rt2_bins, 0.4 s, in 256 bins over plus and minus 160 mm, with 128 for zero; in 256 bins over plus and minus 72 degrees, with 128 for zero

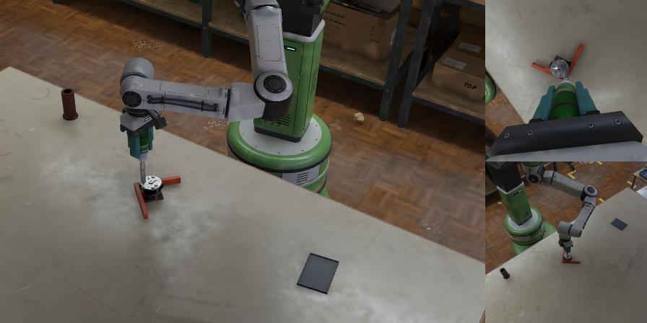R 727 -150 167, 0 0 -100, 96 -27 0, 37. Base. Camera 2048 590 1349, -74 -25 -63, -36 93 5

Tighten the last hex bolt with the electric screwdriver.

0 127 129 125 128 128 128 181 128 128 128
